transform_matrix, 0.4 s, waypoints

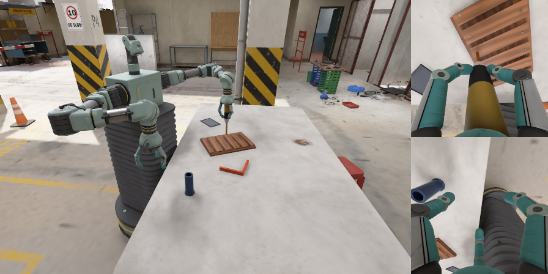R 411 -340 169, -1 0 -100, -100 7 1, 96, tips 0 -56 147, 48 28 147, -49 28 147. L 484 309 163, 5 -4 -100, 80 -60 7, 30, tips 0 23 145, 19 -11 145, -21 -13 146. Base. Camera 981 -919 702, -42 78 -47, 88 47 0
right matrix: -0.073 -0.997 -0.008 0.411 -0.997 0.073 0.002 -0.340 -0.001 0.008 -1.000 0.169; gripper: 0.096; thumb: 0.000 -0.056 0.147; index: 0.048 0.028 0.147; middle: -0.049 0.028 0.147
left matrix: 0.603 0.796 0.054 0.484 0.798 -0.602 -0.042 0.309 -0.001 0.068 -0.998 0.163; gripper: 0.030; thumb: 0.000 0.023 0.145; index: 0.019 -0.011 0.145; middle: -0.021 -0.013 0.146
base: 0.000 0.000 0.000

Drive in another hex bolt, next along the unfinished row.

right matrix: -0.073 -0.997 -0.007 0.411 -0.997 0.073 0.005 -0.339 -0.005 0.007 -1.000 0.169; index: 0.049 0.028 0.147
left matrix: 0.603 0.796 0.047 0.485 0.798 -0.602 -0.044 0.309 -0.006 0.064 -0.998 0.156; gripper: 0.015; thumb: 0.000 -0.008 0.126; index: -0.018 0.009 0.115; middle: 0.017 0.012 0.114
